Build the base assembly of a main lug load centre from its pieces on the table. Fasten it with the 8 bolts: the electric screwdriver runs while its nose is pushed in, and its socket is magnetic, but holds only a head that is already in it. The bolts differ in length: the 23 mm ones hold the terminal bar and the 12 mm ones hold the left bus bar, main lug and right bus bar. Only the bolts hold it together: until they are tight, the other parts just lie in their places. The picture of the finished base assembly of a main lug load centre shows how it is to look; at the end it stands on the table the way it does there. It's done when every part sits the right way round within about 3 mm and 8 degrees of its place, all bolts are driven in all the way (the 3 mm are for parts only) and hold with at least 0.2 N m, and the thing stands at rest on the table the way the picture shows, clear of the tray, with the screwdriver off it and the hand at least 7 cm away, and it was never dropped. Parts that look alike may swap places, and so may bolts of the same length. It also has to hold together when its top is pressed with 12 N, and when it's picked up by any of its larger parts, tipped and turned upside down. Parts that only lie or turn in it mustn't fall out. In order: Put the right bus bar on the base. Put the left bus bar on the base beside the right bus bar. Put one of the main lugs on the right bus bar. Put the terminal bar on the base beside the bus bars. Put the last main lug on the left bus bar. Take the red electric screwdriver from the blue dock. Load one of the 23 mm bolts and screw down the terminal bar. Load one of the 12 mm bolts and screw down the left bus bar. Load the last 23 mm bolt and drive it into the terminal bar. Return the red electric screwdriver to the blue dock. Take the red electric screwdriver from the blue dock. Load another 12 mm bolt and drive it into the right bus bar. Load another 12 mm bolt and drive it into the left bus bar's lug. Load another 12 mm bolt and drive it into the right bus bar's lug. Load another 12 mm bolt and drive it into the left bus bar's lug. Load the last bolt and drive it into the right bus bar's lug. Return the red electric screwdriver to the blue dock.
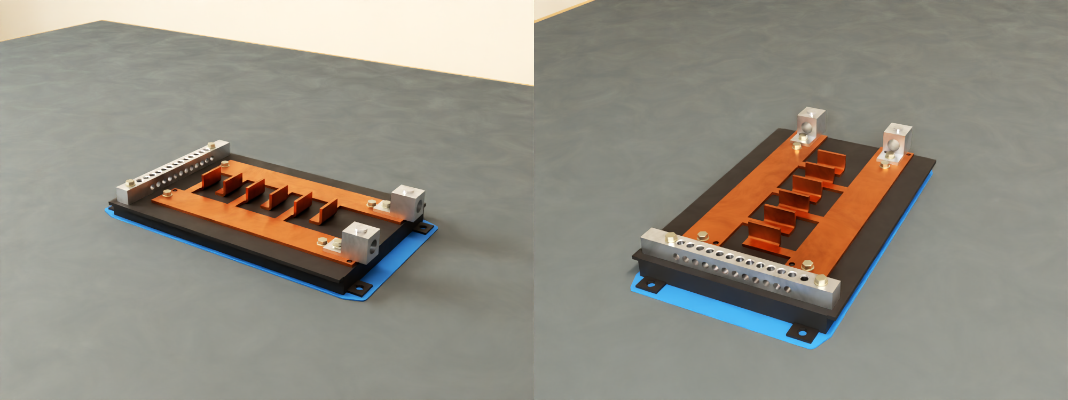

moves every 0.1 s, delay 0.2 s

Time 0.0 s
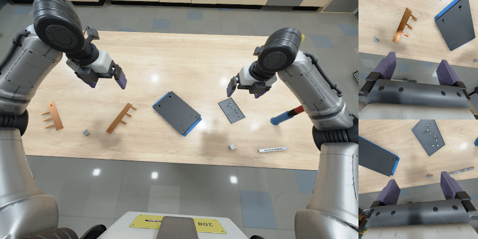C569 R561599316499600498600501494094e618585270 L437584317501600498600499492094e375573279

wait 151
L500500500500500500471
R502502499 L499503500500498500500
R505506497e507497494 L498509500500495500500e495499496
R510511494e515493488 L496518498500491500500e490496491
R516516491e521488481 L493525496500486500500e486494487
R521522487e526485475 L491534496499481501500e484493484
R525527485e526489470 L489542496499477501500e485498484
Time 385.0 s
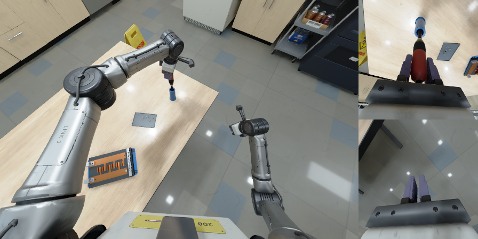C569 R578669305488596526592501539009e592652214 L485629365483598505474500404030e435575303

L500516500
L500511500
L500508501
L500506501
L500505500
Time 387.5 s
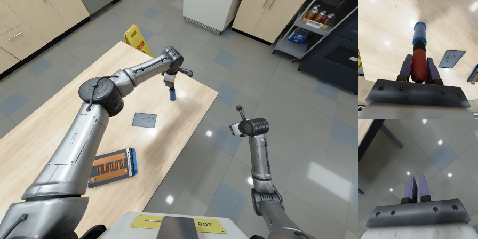C569 R578669305488596526592501539009e592652214 L485643365483598505474500404031e438584302

hold
hold
hold
L500499500
L500498500
L500494500
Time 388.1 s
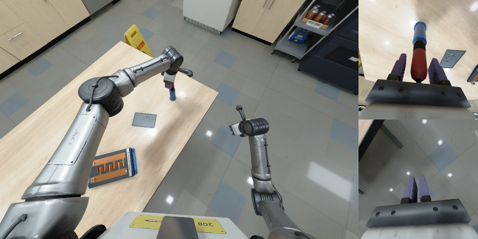C569 R578669305488596526592501539009e592652214 L485643365483598505474500404052e438584302

L500488500
L500480500
L500473501
L500470501e497481503
L500472501
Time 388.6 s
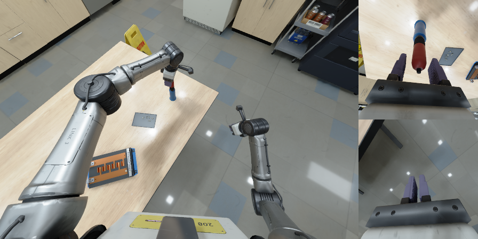C569 R578669305488596526592501539009e592652214 L485637365483598505474500404052e437581303

L499478501
L499485500
L500491499
hold
hold
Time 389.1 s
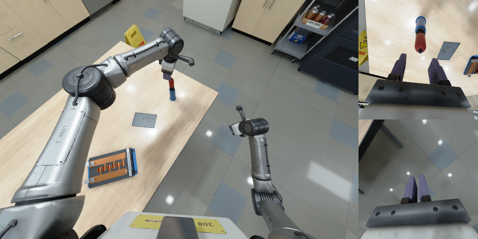C569 R578670305488596526592501539009e592652214 L485625365483598505473500404052e435574304

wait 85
L501501500499500499504
L502503500499500497500
L504507499499500495500
L505513498498500493500
L505519498498500491500
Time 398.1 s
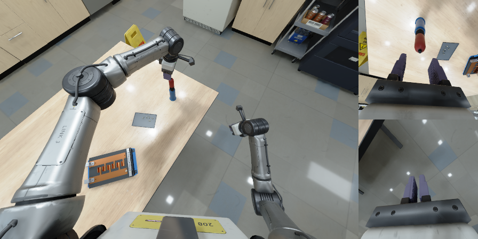C569 R578670305488596526592501539009e592652214 L485625365484599504474500404052e435574304

L504523498498500492500
L503525498498501495500
L502524500
L501521501500500499500
L500516500
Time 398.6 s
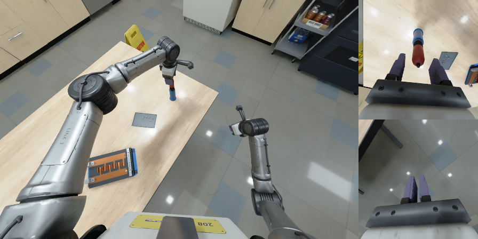C569 R578670305488596526592501539009e592652214 L488634364497600501473500404056e433581303

L499511500
L499506500
hold
hold
L500500500500500500460
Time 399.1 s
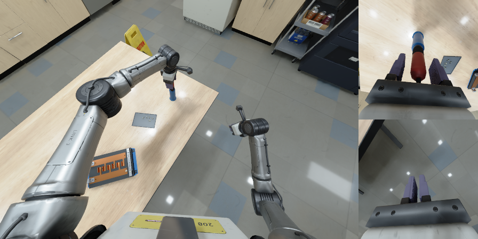C569 R578670305488596526592501539009e592652214 L488643364498600500473499404056e435586302

L500500500500500500460
L500500500500500500460
hold
L500500500500500500460
L500500500500500500460
L500500500500500500467
hold
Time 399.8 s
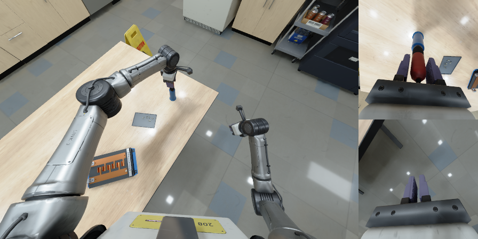C569 R578670305488596526592501539009e592652214 L488643364498600500473500404033e435586302

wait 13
L500499500
R500499500 L500496500
L500490500
R500499500 L500482500e496487502
R500499500 L500474501
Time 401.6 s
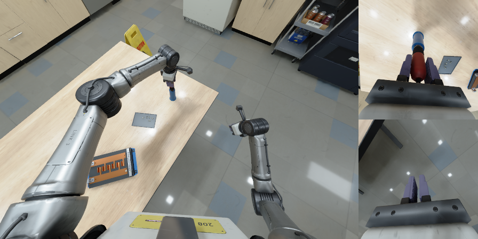C569 R578669305488596526592501539009e592652214 L488642364498600500473500404030e435585302

L500466501
R500499501 L500463500
L500461500
L500462501
L501466501
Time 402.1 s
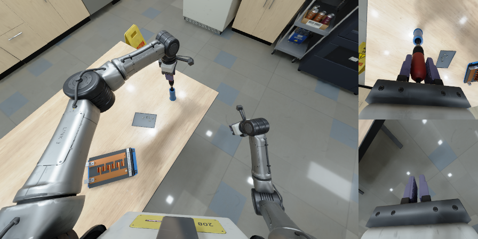C569 R578669305488596526592501539009e592652214 L488627364498600500473500404030e432578303

L501472500
L501480499
L500487500
L500494500
hold
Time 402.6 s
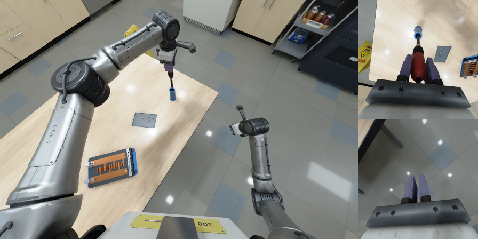C569 R578669305488596526592501539009e592652214 L488612364498600500473500404030e432570304

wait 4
B500500501
B500500506
B500500515
B500500525
B500500534
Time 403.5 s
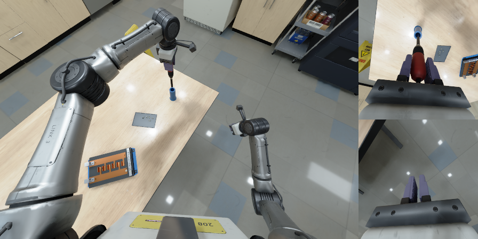C569 R578669306488596526592501539009e592652215 L488611364498600500473500404030e431569303

B500500543
B500500551
B500500559
R499500500 B500500565
B500500570
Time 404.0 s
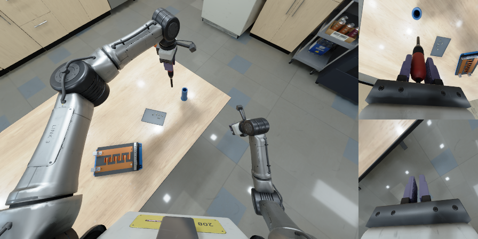C569 R577669307487596526591501541009e594652216 L485611363498600500476500403030e431570301

B500500575
B500500579
B500500581
B500500583
B500500583
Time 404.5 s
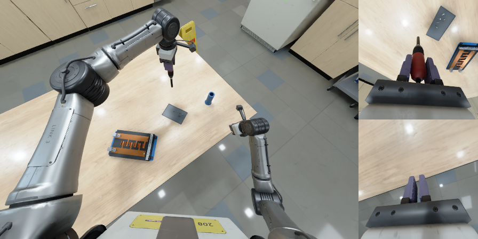C569 R574669307487596525591501542009e590652216 L482611363498600500476500403030e427569301

B500500581
B500500579
B500500577
B500500572
B500500567
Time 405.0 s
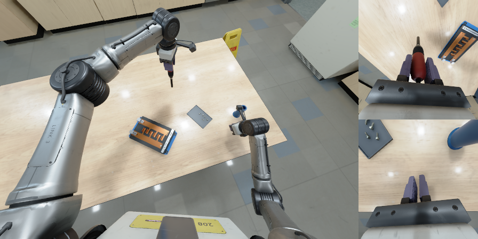C570 R581670304488596526591501541009e597653213 L490612361498600500475500403030e435570299

B500500560
B500500554
B500500546
B500500537
B500500528
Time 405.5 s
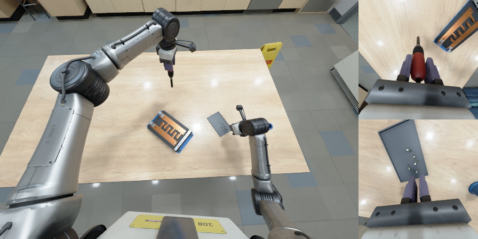C568 R580669306488596526592501539009e594651217 L490611364498600500473500404030e432569303

B500500519
B500500509
hold
hold
hold
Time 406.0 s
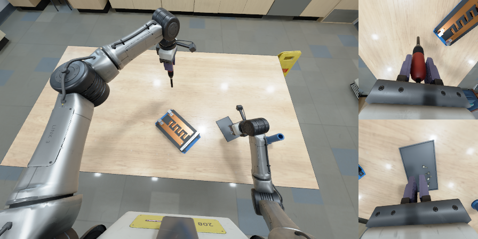C569 R579668303488596526592501539009e594651212 L489610362498600500473500404030e433568302

hold
hold
hold
hold
hold
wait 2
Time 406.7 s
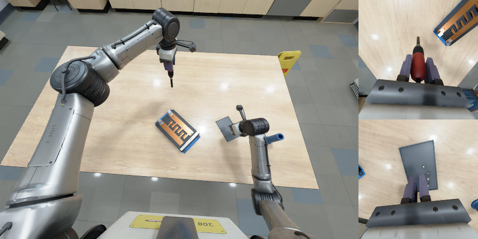C569 R579668303488596526592501539009e594651212 L490610362498600500473500404030e433568302

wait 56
R500503500 L502500498500499500500
R501507499 L505501494500498500500
R502511498 L511504487500496500500
R502513498 L517507480500493500500
R502513499 L523510473500491500500
R501512499 L527511466500490500500
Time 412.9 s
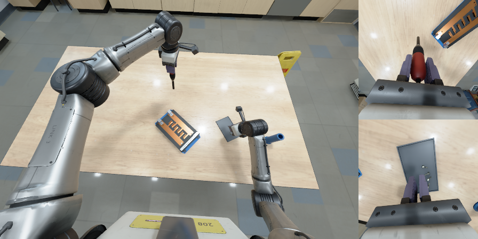C569 R580671303488596526592501539009e594651211 L493611358498600500477500403030e433569302

R501508499 L530511463500489500500
L531512463499488500500
L529512467499489500500e511507500
L525510472500490500500
L519507478500492500500
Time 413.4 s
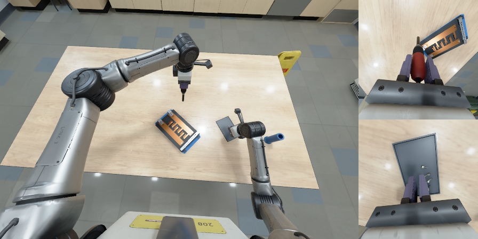C569 R581675302488596526592501539009e593651209 L508618340498600499497499400030e435574301

L512505485500495499500
L506503492
L502500497500499500500
hold
hold
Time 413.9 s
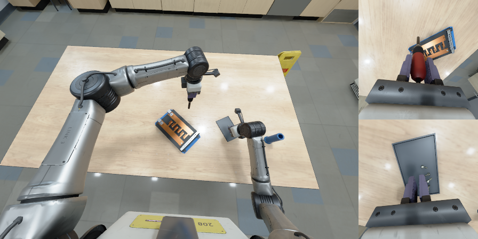C569 R581675302488596526592501539009e593651209 L515621331499600500507500400030e438577301

hold
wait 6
Re504497500
Re520490500
Re535482502
Re540478504
